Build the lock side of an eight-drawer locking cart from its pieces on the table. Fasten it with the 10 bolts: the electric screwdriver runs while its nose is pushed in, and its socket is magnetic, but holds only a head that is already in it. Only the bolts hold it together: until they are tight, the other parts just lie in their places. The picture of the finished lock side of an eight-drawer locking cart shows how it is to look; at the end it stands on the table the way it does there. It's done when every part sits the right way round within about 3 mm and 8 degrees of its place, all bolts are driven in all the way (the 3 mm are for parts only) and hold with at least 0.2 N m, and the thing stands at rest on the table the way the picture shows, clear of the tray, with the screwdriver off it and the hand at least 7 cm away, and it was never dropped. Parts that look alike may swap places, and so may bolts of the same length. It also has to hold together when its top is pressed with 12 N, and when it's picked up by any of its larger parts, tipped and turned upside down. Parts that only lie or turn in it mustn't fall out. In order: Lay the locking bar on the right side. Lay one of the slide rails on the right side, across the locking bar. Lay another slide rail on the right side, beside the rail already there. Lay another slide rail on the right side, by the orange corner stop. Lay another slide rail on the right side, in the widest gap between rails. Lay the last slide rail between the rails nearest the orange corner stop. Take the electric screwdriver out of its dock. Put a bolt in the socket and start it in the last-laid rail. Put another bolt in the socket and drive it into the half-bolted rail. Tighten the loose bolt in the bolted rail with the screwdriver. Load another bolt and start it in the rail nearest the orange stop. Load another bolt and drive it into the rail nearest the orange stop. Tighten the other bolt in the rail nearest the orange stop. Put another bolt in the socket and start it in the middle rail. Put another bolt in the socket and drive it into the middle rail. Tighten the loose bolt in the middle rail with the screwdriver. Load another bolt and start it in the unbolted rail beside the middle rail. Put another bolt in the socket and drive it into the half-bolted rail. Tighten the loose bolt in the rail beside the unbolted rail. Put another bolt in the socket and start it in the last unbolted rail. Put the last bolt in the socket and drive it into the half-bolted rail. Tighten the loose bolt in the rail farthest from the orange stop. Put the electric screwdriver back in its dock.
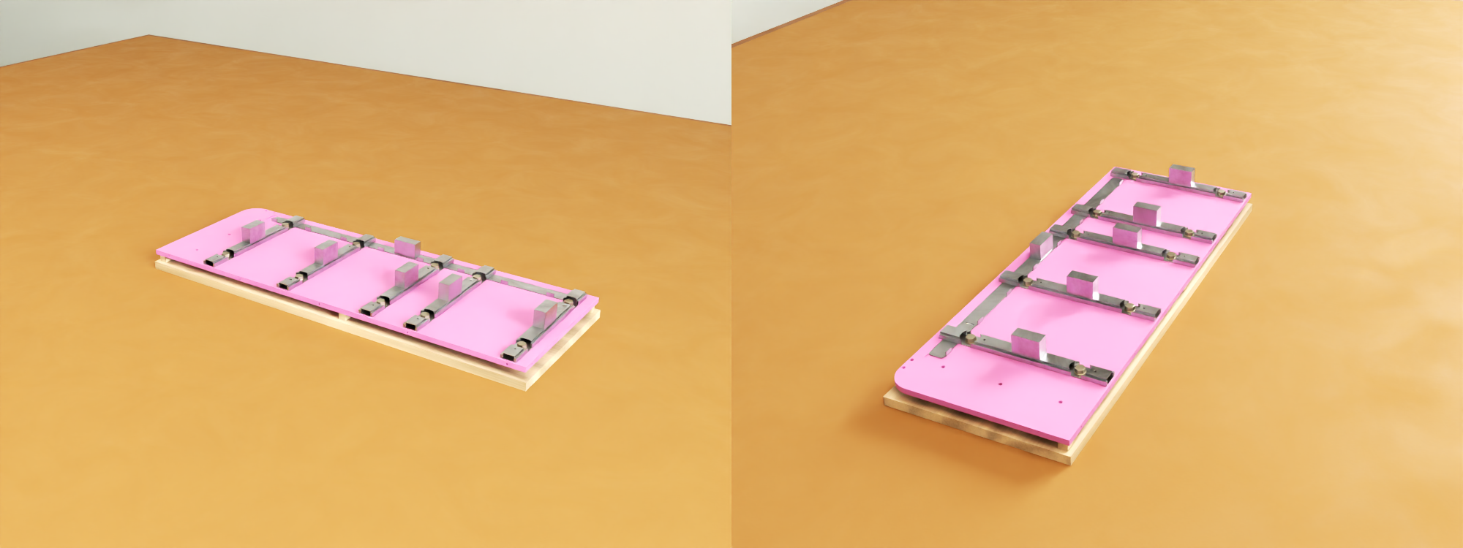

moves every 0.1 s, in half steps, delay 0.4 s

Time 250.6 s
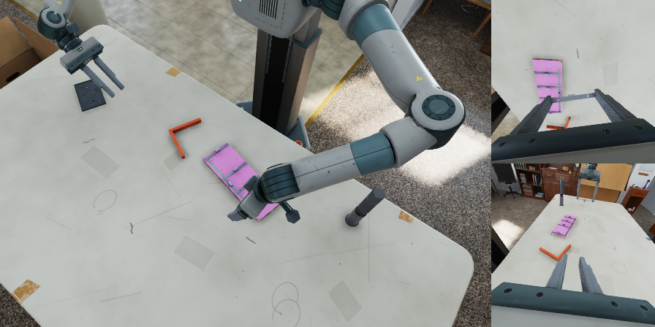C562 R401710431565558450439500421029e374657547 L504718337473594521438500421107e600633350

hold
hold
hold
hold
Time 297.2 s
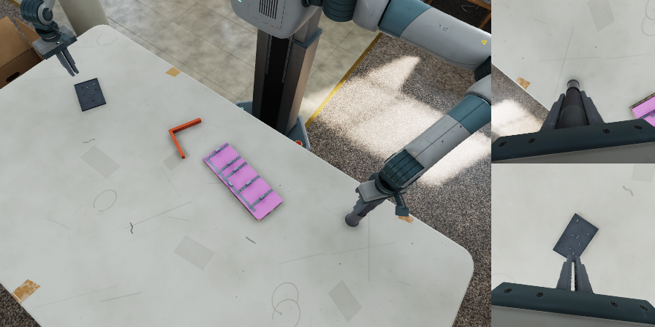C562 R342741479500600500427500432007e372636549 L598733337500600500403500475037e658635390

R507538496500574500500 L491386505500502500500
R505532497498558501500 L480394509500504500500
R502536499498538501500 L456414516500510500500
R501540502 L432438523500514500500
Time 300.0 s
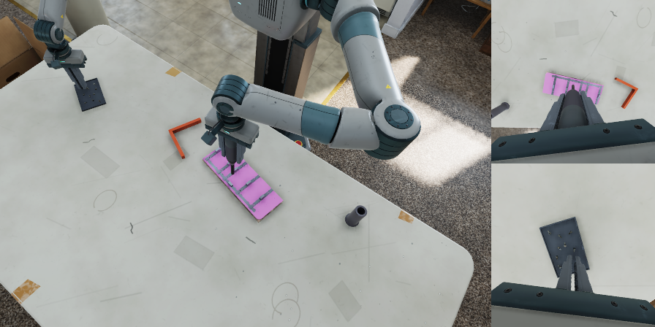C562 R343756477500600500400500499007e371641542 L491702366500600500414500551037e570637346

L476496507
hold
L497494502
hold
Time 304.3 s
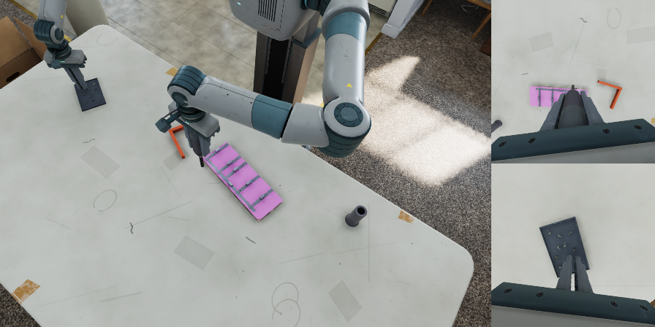C562 R343757477500600500400500499007e371641542 L472702371500600501421499561037e554638347

R503518494498490501500
R503512498
R503506501500498500500
R503504501
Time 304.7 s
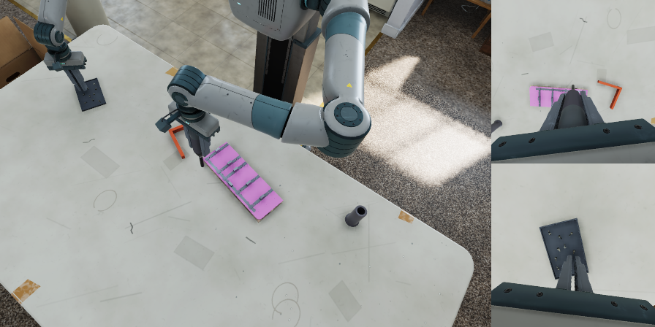C562 R343760475500600501400500491007e370643539 L472702371500600501421499562037e554638347

R502502499
R503502501
R503502501
hold
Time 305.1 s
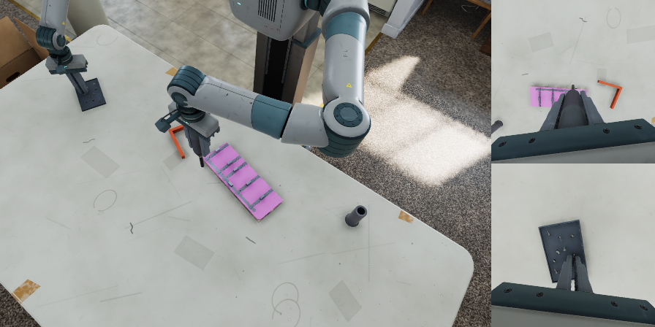C562 R343762475500600500401500488007e370644538 L472702371500600501421499562037e554638347

hold
hold
hold
hold
hold
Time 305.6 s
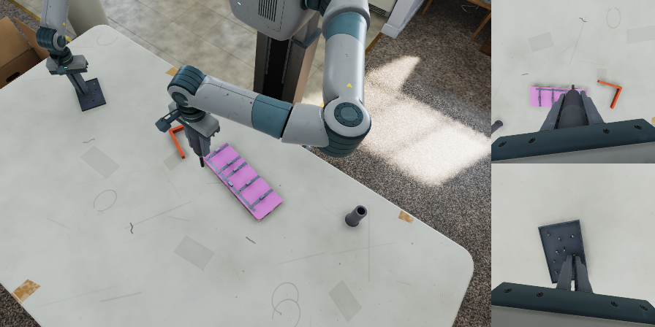C562 R343762474500600500401500488007e370644538 L472702371500600501421499562037e554638347

hold
hold
hold
R503502501500500500493
hold
hold
R503502501
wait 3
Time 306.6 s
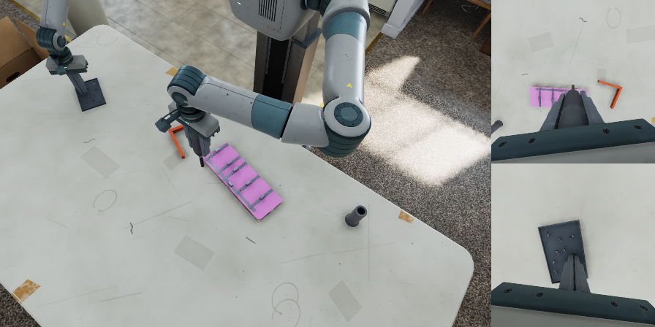C562 R343762474500600500401500488001e370644538 L472702371500600501421499562037e554638347

hold
hold
hold
hold
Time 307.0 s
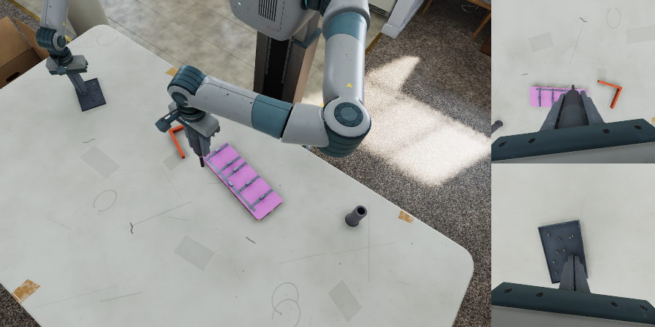C562 R343762474500600500401500488001e370644538 L472702371500600501421499562037e554638347

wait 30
R503498501
R503484501
R504462500
R510432497499498498500
R520414491496498498500
R539424475493494492500
R558448457490490487500e499482498
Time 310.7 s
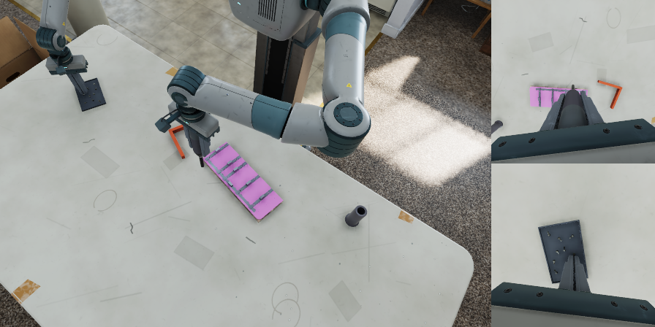C562 R343761474500600500401500488001e370643539 L472702371500600501421499562037e554638347

R581470437485484481500
R598482422482482476500
R610484414477480476500
R615486411476480475500
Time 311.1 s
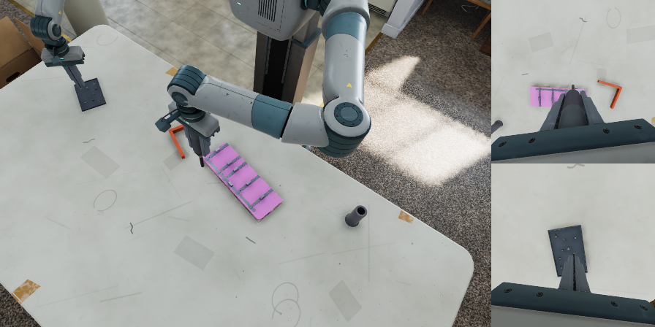C562 R347749471503600497401502486001e371639543 L472702371500600501421499562037e554638347

R617486410474480476500e497516467
R616486408472480475500
R617486407472480475500
R617486410470480476500
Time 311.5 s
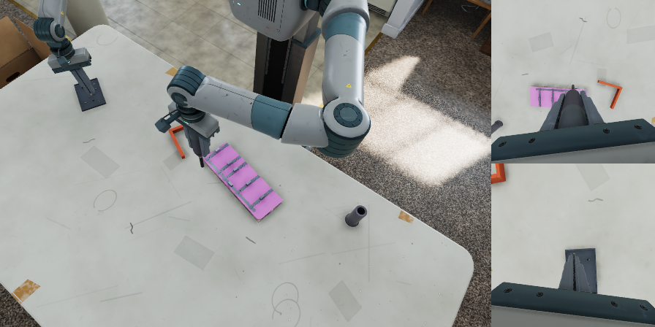C562 R365746457518597486405514473001e370640540 L472702371500600501421499562037e554638347

R618484409471480478500e499530459
R618484409469482479500
R616482408469482479500
R616482408467482480500
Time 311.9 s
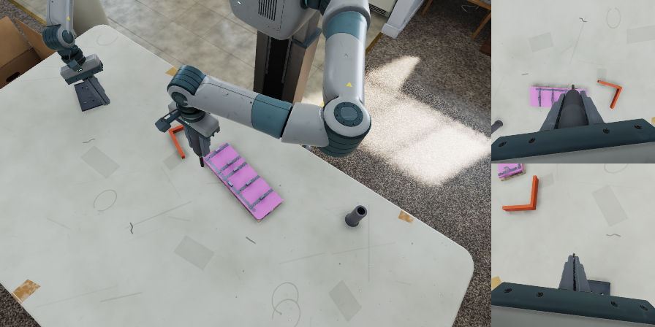C562 R384745442533591475411521460001e370643535 L472702371500600501421499562037e554637347

R614482409467482480500e506548450
R616484408466484481500
R615482411466486481500
R616480413466486481500
